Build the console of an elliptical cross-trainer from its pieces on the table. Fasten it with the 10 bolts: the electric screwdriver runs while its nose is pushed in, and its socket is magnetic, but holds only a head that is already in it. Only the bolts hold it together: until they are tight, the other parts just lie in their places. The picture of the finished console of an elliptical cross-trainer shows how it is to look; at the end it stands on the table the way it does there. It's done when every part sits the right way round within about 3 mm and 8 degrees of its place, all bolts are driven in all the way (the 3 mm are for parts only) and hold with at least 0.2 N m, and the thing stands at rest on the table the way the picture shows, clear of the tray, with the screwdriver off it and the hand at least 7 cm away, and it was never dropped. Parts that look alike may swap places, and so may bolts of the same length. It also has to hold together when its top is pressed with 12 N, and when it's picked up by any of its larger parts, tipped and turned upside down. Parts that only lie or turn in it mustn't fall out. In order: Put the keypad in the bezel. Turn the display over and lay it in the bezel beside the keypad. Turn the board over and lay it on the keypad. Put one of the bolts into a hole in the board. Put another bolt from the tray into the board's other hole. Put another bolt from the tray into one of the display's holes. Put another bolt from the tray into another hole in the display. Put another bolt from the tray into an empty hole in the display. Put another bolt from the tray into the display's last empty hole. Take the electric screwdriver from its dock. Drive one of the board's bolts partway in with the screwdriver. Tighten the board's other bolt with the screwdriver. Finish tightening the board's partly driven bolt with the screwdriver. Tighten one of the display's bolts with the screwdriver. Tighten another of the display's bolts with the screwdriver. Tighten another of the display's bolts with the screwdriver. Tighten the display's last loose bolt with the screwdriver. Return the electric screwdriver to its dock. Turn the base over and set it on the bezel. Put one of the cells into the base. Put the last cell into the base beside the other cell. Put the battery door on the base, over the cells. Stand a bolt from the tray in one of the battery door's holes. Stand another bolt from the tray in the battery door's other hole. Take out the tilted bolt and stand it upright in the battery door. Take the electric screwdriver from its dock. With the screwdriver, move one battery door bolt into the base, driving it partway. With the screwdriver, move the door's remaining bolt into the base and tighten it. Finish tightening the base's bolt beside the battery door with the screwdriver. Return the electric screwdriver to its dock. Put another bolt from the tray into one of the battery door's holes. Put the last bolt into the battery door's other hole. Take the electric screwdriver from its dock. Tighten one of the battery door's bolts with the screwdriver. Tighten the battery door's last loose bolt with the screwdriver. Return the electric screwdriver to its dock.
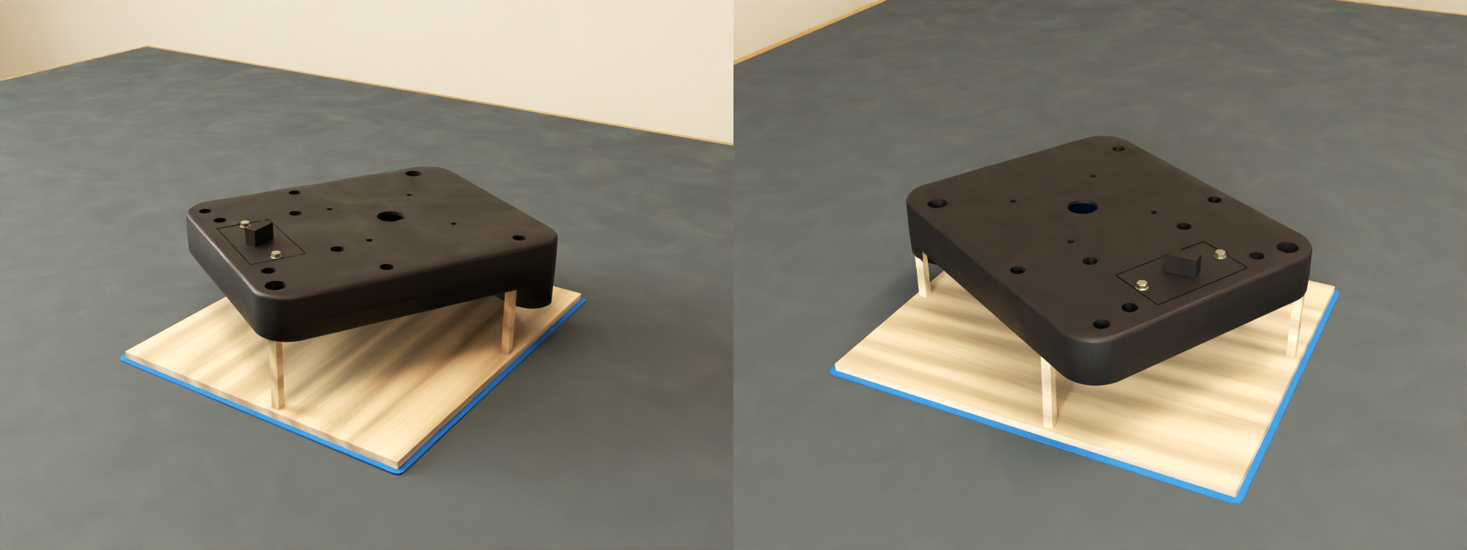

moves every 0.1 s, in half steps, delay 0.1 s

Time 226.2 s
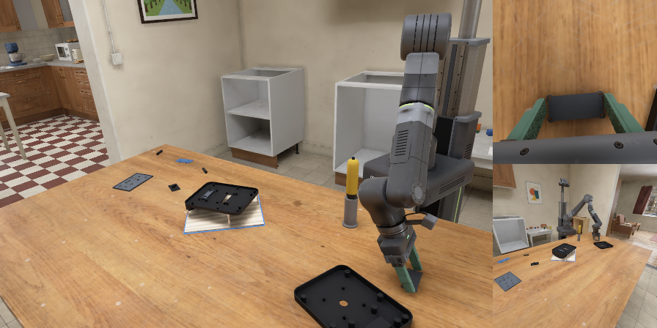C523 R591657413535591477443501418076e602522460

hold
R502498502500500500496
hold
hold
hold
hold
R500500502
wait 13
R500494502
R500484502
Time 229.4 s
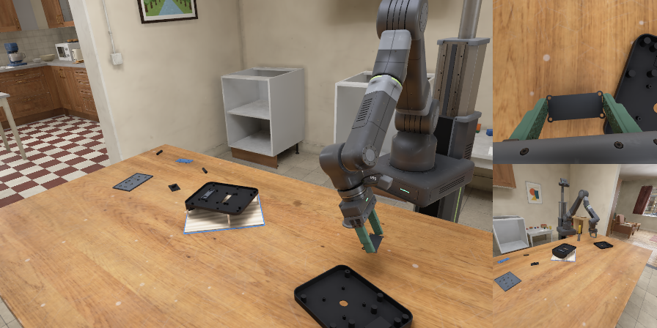C523 R569639431536590477446501416072e594512478

R423490565500496500500
R425492565
R426494563500496500500
R424494563
R424494563500496500500
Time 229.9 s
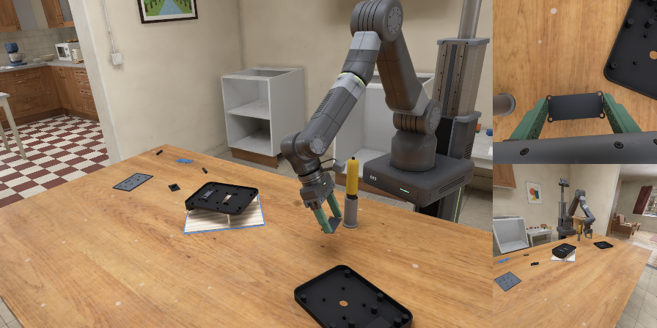C523 R547637449537590478449501414072e582513488

R425492565
R425490565502498502500
R426490563502498500500
R423492565500496500500
R423494567
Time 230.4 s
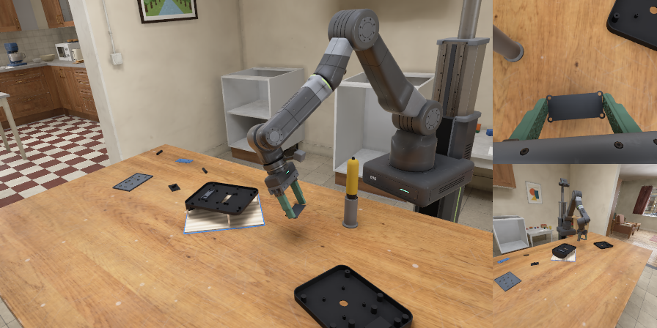C523 R525634466538590480451501413072e570518497

R423494567500496500500
R426494563
R424492563500498500500
R419486566500496502500
R419488566
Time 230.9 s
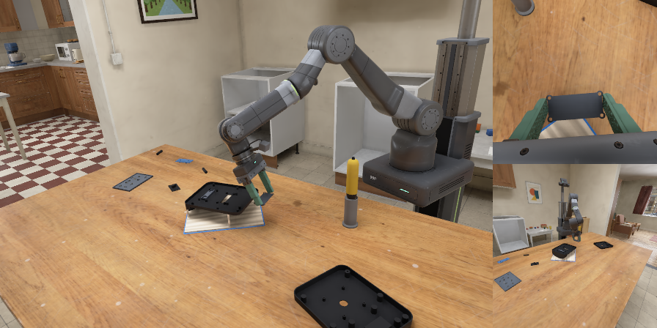C523 R503633485539590481454501411072e558527506

R423494567502498500500
R427502566500496500500
R432510562
R443518552500498500500
R456524538
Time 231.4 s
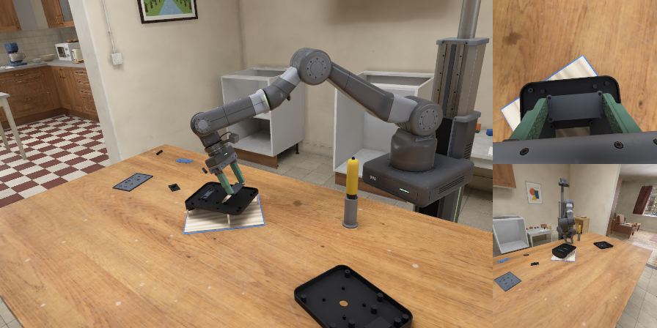C523 R481632503539590482457500410072e545543515

R472526522502498502500
R491522507
R500512500
R502502498500500500500
hold
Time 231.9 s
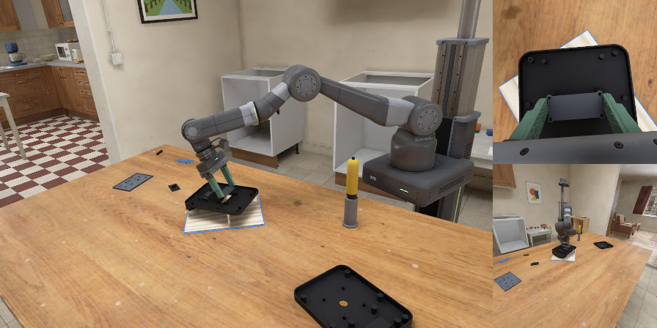C523 R474639509539590483458501409072e540554517

hold
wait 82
R500504500
R498512502
R498514500500502502500
R500510498
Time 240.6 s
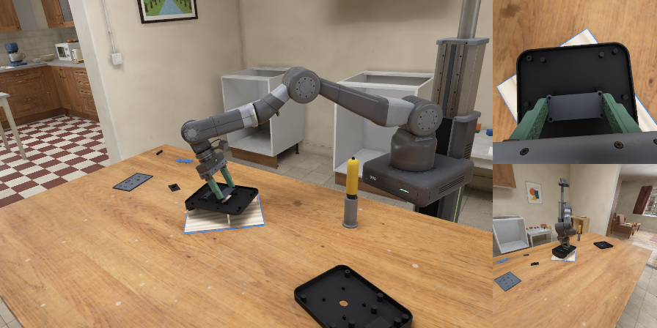C523 R474640509539590483458501409072e539556517

R502504500
hold
hold
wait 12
R502500498
hold
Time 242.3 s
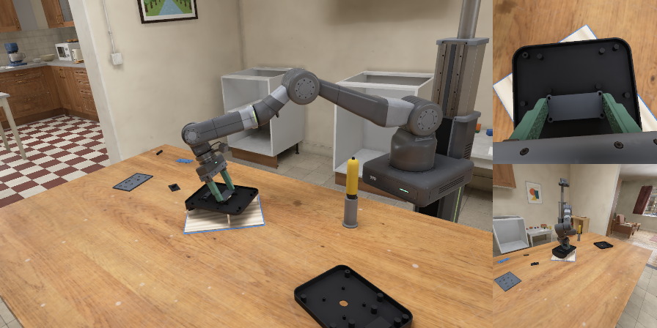C523 R473642509538591482457500410072e539556517

hold
R504500499
hold
hold
R500502500
hold
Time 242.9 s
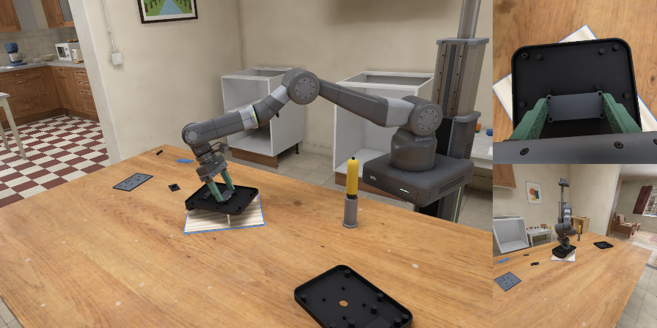C523 R473642508538591482457500410072e539556517

hold
hold
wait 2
R502502500
R500504500
hold
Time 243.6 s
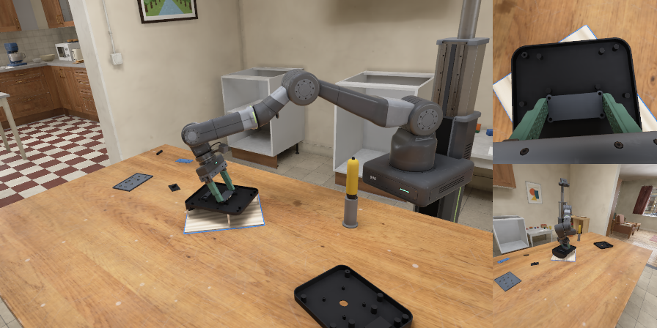C523 R473642509539590482458500409072e539557517

hold
hold
hold
hold
hold
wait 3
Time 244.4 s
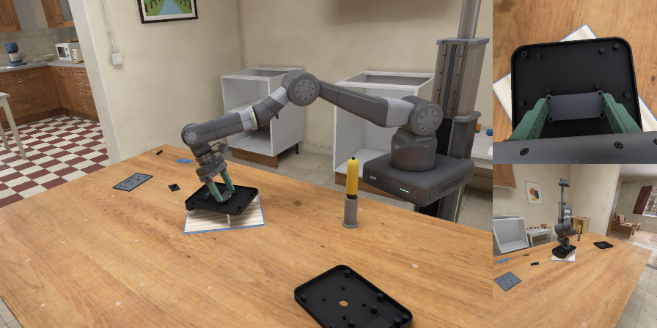C523 R473643509539590482458500409072e539557517

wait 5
R500506500
R500510500
R500510500
hold
hold
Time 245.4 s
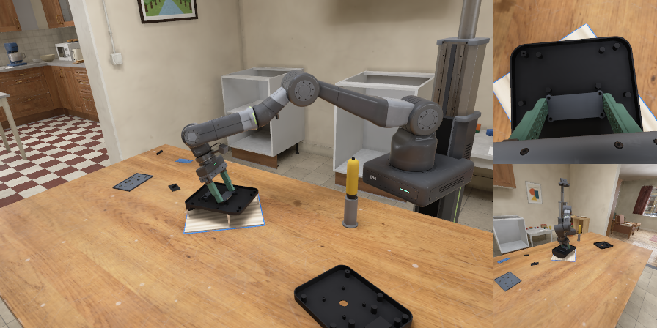C523 R473643509539590482458500409072e538558518

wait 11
R502508498502502500514
R502508498502502500510
hold
hold
R502504498
